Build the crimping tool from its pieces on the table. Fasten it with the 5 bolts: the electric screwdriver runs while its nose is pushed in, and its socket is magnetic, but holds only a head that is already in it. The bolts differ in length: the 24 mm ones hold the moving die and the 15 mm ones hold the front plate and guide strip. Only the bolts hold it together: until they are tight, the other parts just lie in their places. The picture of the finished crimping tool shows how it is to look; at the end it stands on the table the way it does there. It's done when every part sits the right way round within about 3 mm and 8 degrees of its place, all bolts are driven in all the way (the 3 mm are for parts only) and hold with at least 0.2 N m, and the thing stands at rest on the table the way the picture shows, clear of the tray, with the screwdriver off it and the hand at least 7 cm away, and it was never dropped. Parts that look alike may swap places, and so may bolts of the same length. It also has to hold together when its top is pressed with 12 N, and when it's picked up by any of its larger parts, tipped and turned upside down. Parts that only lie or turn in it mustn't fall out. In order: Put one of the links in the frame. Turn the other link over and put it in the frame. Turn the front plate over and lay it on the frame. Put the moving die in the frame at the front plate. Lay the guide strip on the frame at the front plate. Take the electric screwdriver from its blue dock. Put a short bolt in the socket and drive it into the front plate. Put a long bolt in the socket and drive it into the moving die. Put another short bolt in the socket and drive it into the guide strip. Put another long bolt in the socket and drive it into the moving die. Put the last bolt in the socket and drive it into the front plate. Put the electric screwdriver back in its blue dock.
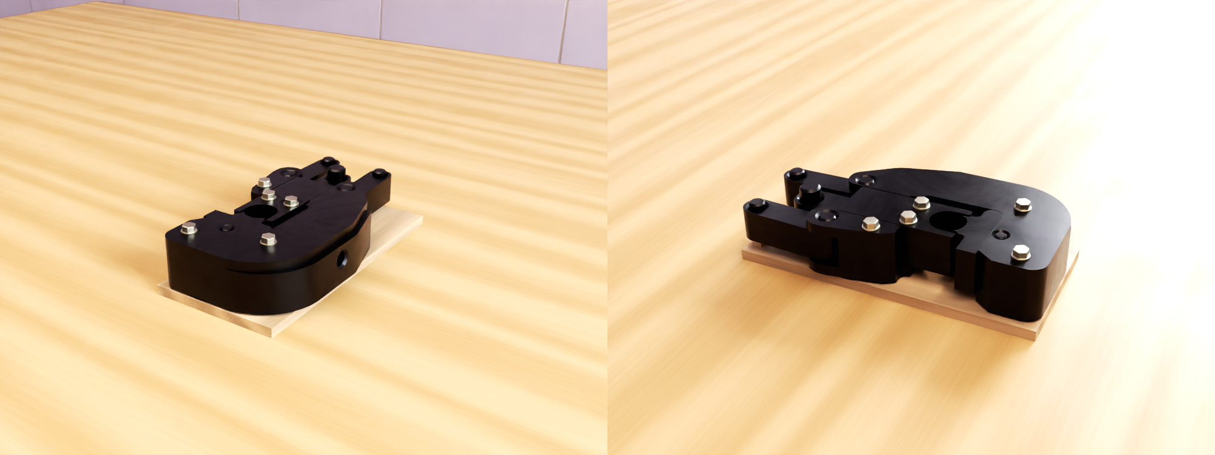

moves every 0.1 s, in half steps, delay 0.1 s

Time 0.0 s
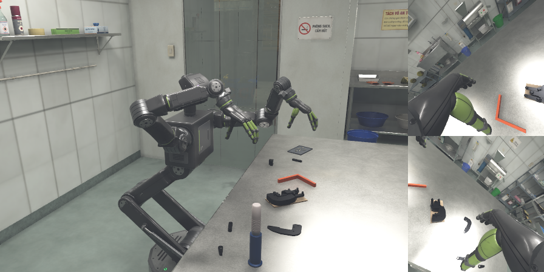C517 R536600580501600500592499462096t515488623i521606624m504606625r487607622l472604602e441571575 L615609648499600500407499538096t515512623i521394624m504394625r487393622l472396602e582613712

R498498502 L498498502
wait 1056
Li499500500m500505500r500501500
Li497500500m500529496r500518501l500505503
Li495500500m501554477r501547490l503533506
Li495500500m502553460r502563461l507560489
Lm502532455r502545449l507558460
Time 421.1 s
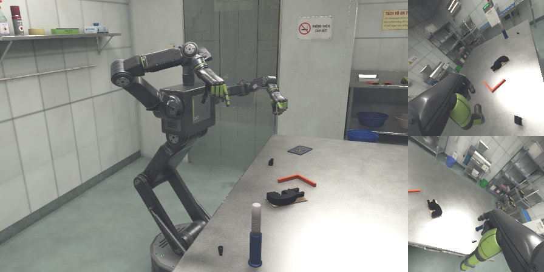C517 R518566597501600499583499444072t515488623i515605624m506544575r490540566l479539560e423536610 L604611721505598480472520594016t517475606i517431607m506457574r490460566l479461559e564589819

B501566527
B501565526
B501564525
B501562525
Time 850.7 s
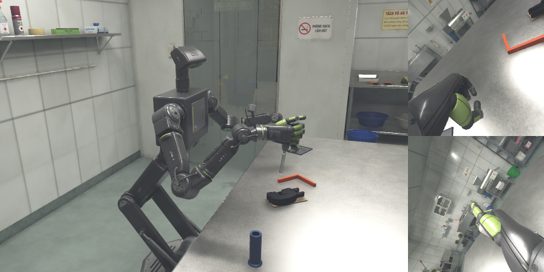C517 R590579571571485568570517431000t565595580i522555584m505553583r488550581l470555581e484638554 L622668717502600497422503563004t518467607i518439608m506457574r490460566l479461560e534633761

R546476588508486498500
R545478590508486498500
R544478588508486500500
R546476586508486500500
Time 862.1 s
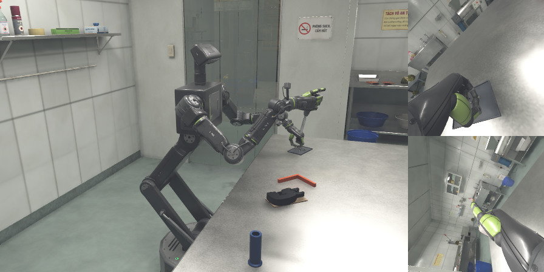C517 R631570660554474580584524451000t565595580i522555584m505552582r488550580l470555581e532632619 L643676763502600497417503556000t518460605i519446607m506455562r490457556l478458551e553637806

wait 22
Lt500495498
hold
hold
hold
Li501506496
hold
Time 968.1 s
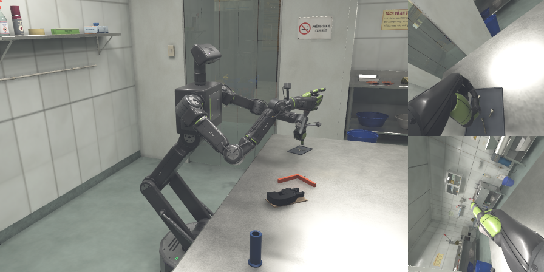C517 R631570659554474580584524451000t565595580i522554583m505552582r488549580l470555581e532632619 L655676776502600503476503403000t518460605i519446607m507455563r490457556l478458551e583616790

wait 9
Lt501496499
hold
hold
Lt500497499i501505496
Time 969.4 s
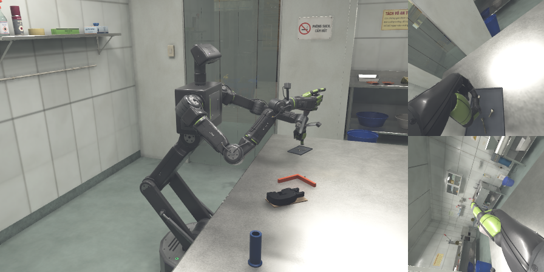C517 R631570659554474580584524451000t565595580i522554583m505552582r488549580l470555581e532632619 L655676776502600503476503403000t518460606i519446607m507455563r490457556l478458551e583616790

Lt500499500i501503497m500500502r500501501l500501501
Lm500500503r500501502l501501502
Lr500501503l501501503
Lm500500502
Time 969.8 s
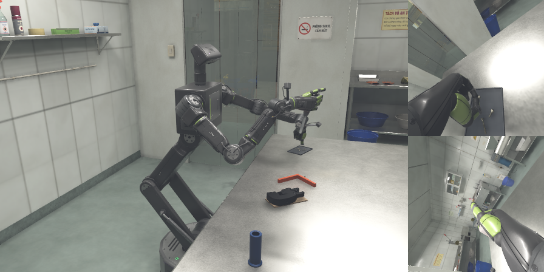C517 R631570659554474580584524451000t565595580i522554583m505552582r488549580l470555581e532632619 L655676776502600503476503403000t518460606i519446607m507456565r490458557l478459552e583616790

Lt501497499i501505497
hold
Lt501496498i501506496m500500499r500500499l500500499
Lt500495498m500500498r500499498l500499498
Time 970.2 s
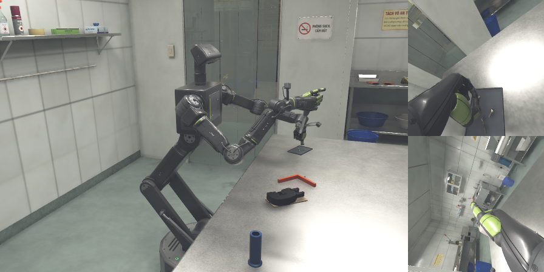C517 R631570659554474580584524451000t565595580i522554583m505552582r488549580l470555581e532632619 L655676776502600503476503403000t518460606i519446607m507456566r490458559l479459554e583616790

Li501506496
Lm500500498r500499498
Ll500500499
hold
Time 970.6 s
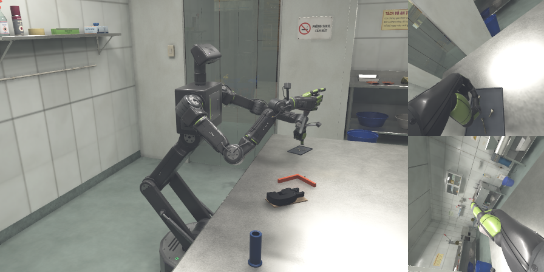C517 R631570659554474580584524451000t565595580i522554583m505552582r488549580l470555581e532632619 L655676776502600503476503403000t518460606i519446607m507456563r490457556l478459551e583616790

hold
Lm500499499
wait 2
L497494495498502500500t501492496i502509494m500500501
L492490483492506500500t501489494i502512492
L485484471484510500500i503512491
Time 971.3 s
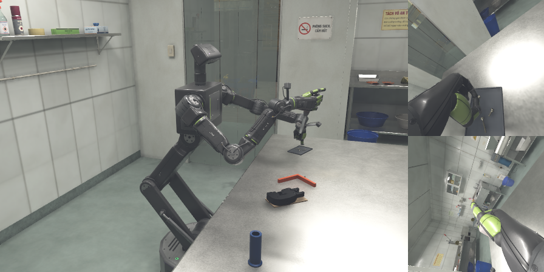C517 R631570659554474580584524451000t565595580i522554583m505552582r488549580l470555581e532632619 L654676775501600500474500403000t518460606i519446607m507455563r490457556l478459551e583616791

L481478459477516499500t502488494i503513491
L479474451473520500500m500500499
L480472445471522498500
L479472443469522499500
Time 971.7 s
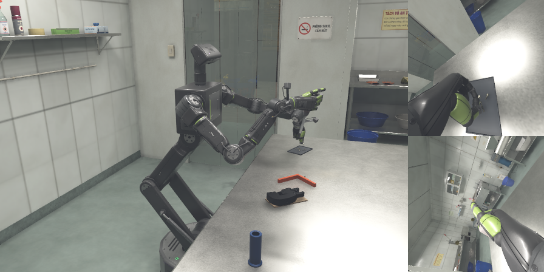C517 R631570660554474580584524451000t565595580i522554583m505552582r488549580l470555581e532632619 L651671764501598481461483409000t518459606i519446607m507455563r490457556l478459551e579615797

L477472444469522501500e489490525
L477472444469522501500
L477472444467524499500
L477472442467524499500
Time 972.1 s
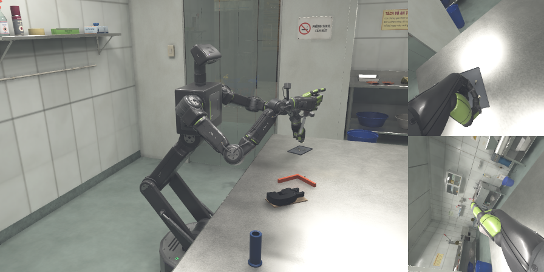C517 R631570659554474580584524451000t565595580i522554583m505552582r488549580l470555581e532632619 L647666752497592462448466421000t518459606i519446607m507455562r490457556l478459551e577614801

L479472441469522499500
L478472439469522499500
L478472439469522499500
L477472442469522499500
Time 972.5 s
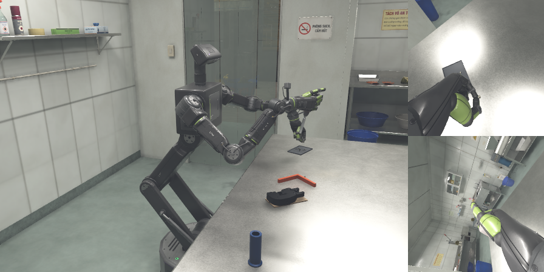C517 R631570659554474580584524451000t565595580i522554583m505552582r488549580l470555581e532632619 L642660739490581443436450441000t518459606i519446608m507455562r490457556l478459551e575614804

L477474442469522499500i503513490
L479474443469522499500
L477476442467524501500
L476478440467524501500t501489493
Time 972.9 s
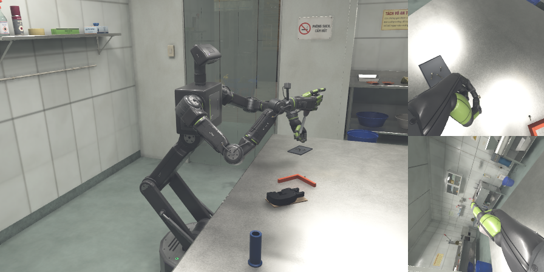C517 R631570659554474580584524451000t565595580i522554583m505552582r488549580l470555581e532632619 L637654725480566428428440465000t518459606i519446607m507455562r490457556l478459551e574616805

L476478440469522499500e500512490
L477476442469522499500
L477476442469522499500
L478476439469522499500
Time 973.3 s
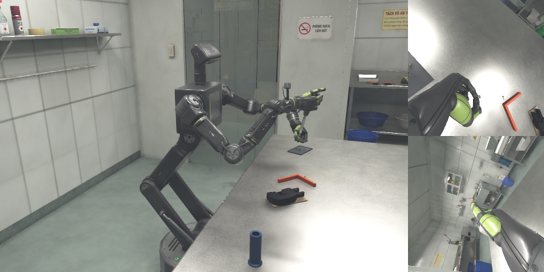C517 R631570659554474580584524451000t565595580i522554583m505552582r488549580l470555581e532632619 L632649712466548419424435493000t518459606i519446607m507455562r490457556l478459551e573618803

L478474437469522499500
L478474437469522499500
L477472435469522499500
L479474435469522499500
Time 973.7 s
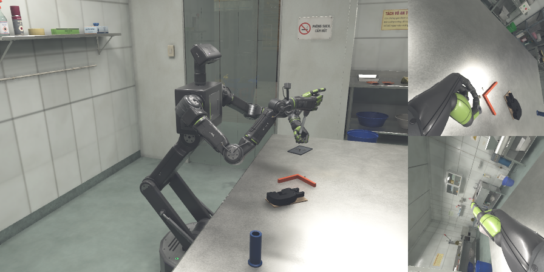C517 R631570659554474580584524451000t565595580i522554583m505552582r488549580l470555581e532632619 L627642697451527417425438524000t518459606i519446607m507455562r490457556l478459551e575626794

L480476437469522499500
L480476437469522499500
L478474437469522499500
L478474437469522499500
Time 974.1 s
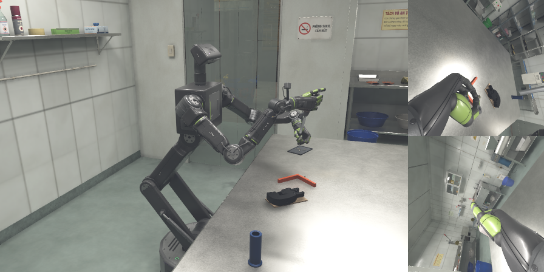C517 R631570659554474580584524451000t565595580i522554583m505552582r488549580l470555581e532632620 L623637685439511421430446547000t518459606i519446607m507455562r490457556l478459551e576631785

L478474437469522501500
L478472437469522501500
L478474437469522499500
L481478441471520498500
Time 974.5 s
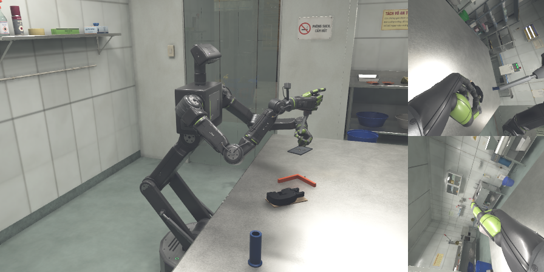C517 R631570659554474580584524451000t565595580i522554583m505552582r488549580l470555581e532632620 L618631670425492434441462571000t518459606i519446607m507455562r490457556l478459551e578636765

L482480449477516499500
L485484460482512500500
L488488472485510499500
L492492481492506500500
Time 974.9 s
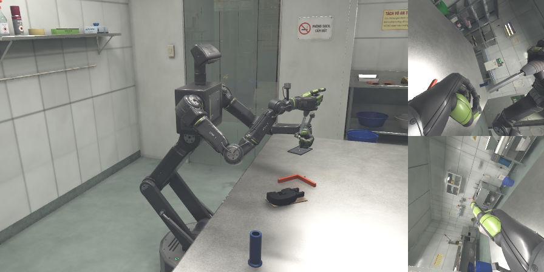C517 R631570659554473580584524451000t565595580i522554583m505552582r488549580l470555581e532632620 L615627662419483444449474582000t518459606i519446607m507455562r490457556l478459551e579635753

hold
hold
L496498501500500500500
L496498501
hold
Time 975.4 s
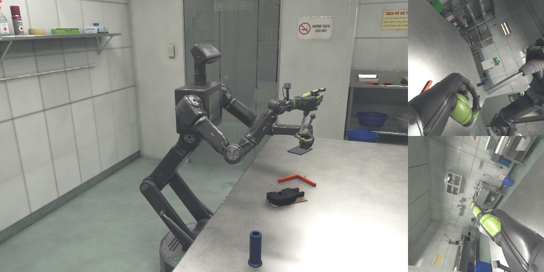C517 R631570659554473580584524451000t565595580i522554583m505552582r488549580l470555581e532632620 L615627660418483445450475583000t518459606i519446607m507455562r490457556l478459551e579635751

hold
hold
hold
hold
hold
hold
hold
hold
hold
hold
hold
hold
hold
Lt501489494
hold
hold
hold
hold
hold
hold
hold
hold
hold
hold
hold
hold
Li503514490
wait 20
Li503514489
hold
hold
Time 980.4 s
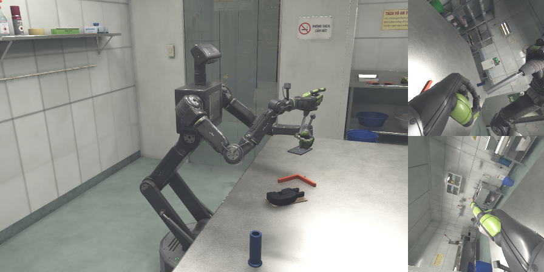C517 R631570659554473580584524451000t565595580i522554583m505552582r488549580l470555581e532632620 L615627660418483445450475583000t518459606i519446608m507455562r490457556l478459551e579635751

hold
Lt500489494
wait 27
L500490498500502498500
L500484498
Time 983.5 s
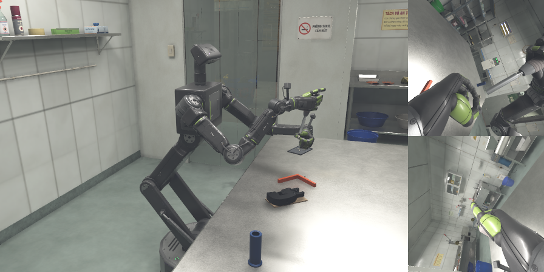C517 R631570659554473580584524451000t565595580i522554583m505552582r488549580l470555581e532632620 L615627660418483445450475583000t518459606i519446608m507455562r490457556l478459551e579635751

L499480496500502500500
L499482496
L499484496
hold
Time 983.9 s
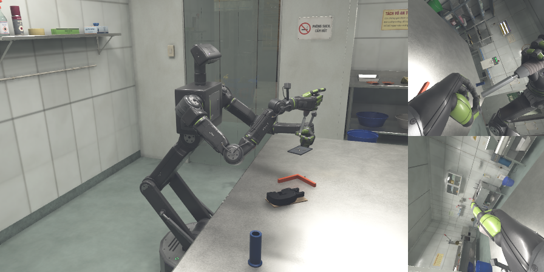C517 R631570659554473580584524451000t565595580i522554583m505552582r488549580l470555581e532632620 L615623659417483446451475584000t518459606i519446608m507455562r490457556l478459551e580633750

L498494500
L498494500
hold
L496496499
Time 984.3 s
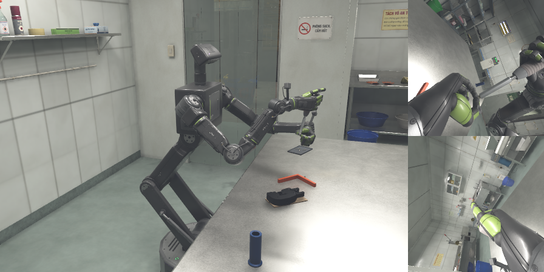C517 R631570659554473580584524451000t565595580i522554583m505552582r488549580l470555581e532632620 L615623659417483446451475583000t518459606i519446608m507455562r490457556l478459551e580633750

L496496499502492498500
L496496501503484495500
L497496505503480495500e489518535
L499496504501480496500
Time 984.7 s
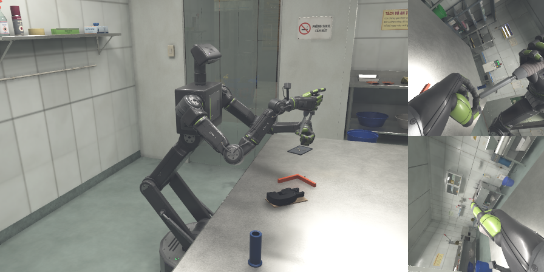C517 R631570659554474580584524451000t565595580i522554583m505552582r488549580l470555581e532632619 L615623659423486438442475578000t518459606i519446608m507455562r490457556l478459551e578636755

L498496502501480494500
L496496501503480493500
L496498501503480495500
L496498501503480495500
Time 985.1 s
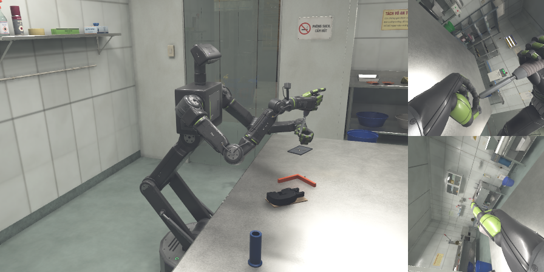C517 R631570659554474580584524451000t565595580i522554583m505552582r488549580l470555581e532632619 L616623659432490427431477568000t518459606i519446608m507455562r490457556l478459551e575639761

L496498501503480495500
L494496501503482495500t501489494
L496496501501488496500
hold
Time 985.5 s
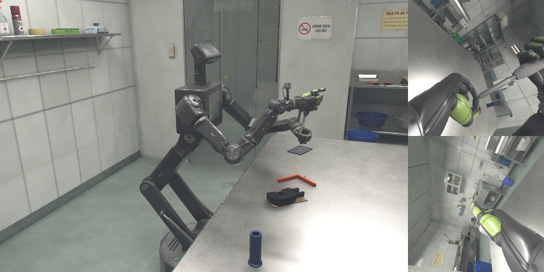C517 R631570659554474580584524451000t565595580i522554583m505552582r488549580l470555581e532632619 L616623659442494419422478558000t518459606i519446608m507455562r490457556l478459551e573641766

L498498500
hold
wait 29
L498498500500498500500
L498500500
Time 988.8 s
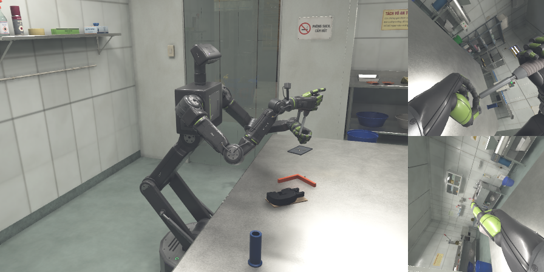C517 R631570659554474580584524451000t565595580i522554583m505552582r488549580l470555581e532632619 L616623659442493419422478558000t518459606i519446608m507455562r490457556l478459551e573641766

hold
hold
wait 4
L498496500
L498494500
